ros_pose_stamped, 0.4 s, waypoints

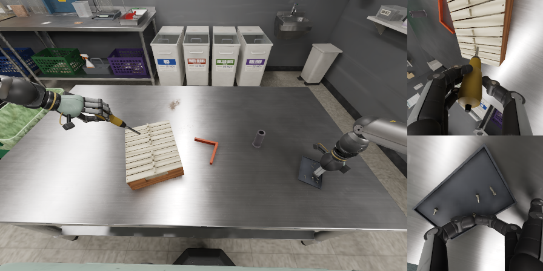R 503 -527 5, 0 0 -100, 50 -87 0, 0, tips 0 -9 129, 23 99 132, 0 6 130, -23 97 134. L 607 411 255, 42 -50 -76, -8 81 -58, 30, tips 0 20 143, 23 -14 144, 0 -28 146, -23 -17 145. Base. Camera 134 2 683, 66 1 -75, 2 -100 0
right_pose: {position: {x: 0.5025, y: -0.5265, z: 0.0046}, orientation: {x: 0.966, y: 0.258, z: -0.002, w: 0.000}}
right_gripper: {position: 0.0000}
right_thumb: {thumb_x: 0.0000, thumb_y: -0.0088, thumb_z: 0.1286}
right_index: {index_x: 0.0230, index_y: 0.0989, index_z: 0.1324}
right_middle: {middle_x: 0.0000, middle_y: 0.0055, middle_z: 0.1301}
right_ring: {ring_x: -0.0230, ring_y: 0.0972, ring_z: 0.1340}
left_pose: {position: {x: 0.6065, y: 0.4106, z: 0.2549}, orientation: {x: -0.101, y: 0.932, z: -0.290, w: 0.194}}
left_gripper: {position: 0.0305}
left_thumb: {thumb_x: 0.0000, thumb_y: 0.0198, thumb_z: 0.1433}
left_index: {index_x: 0.0230, index_y: -0.0136, index_z: 0.1439}
left_middle: {middle_x: 0.0000, middle_y: -0.0284, middle_z: 0.1460}
left_ring: {ring_x: -0.0230, ring_y: -0.0171, ring_z: 0.1446}
base: {forward: 0.0000, left: 0.0000, turn_left: 0.000}

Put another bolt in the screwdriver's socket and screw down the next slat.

right_pose: {position: {x: 0.5007, y: -0.5236, z: 0.0167}, orientation: {x: 0.965, y: 0.262, z: -0.002, w: -0.002}}
right_thumb: {thumb_x: 0.0000, thumb_y: -0.0044, thumb_z: 0.1259}
right_index: {index_x: 0.0230, index_y: 0.0901, index_z: 0.1393}
right_middle: {middle_x: 0.0000, middle_y: -0.0025, middle_z: 0.1251}
right_ring: {ring_x: -0.0230, ring_y: 0.0897, ring_z: 0.1399}
left_pose: {position: {x: 0.5729, y: 0.3244, z: 0.2633}, orientation: {x: -0.022, y: 0.899, z: -0.366, w: 0.238}}
left_gripper: {position: 0.0159}
left_thumb: {thumb_x: 0.0000, thumb_y: -0.0053, thumb_z: 0.1313}
left_index: {index_x: 0.0230, index_y: -0.0107, index_z: 0.1428}
left_middle: {middle_x: 0.0000, middle_y: 0.0005, middle_z: 0.1350}
left_ring: {ring_x: -0.0230, ring_y: -0.0065, ring_z: 0.1409}
